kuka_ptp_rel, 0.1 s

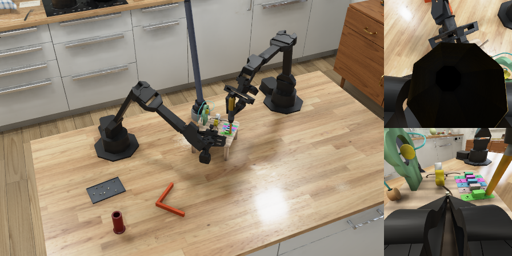R joints 41 32 91 67 83 56, 268 -42 108, -68 62 -39, 67 74 1, 2. L joints 60 10 81 6 60 -11, 301 19 226, 16 -46 -87, -94 -35 1, 28. Camera 1589 -671 1310, -73 28 -63, 37 93 -1

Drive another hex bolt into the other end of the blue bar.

R: GRIP(0.0)
L: GRIP(22.6)
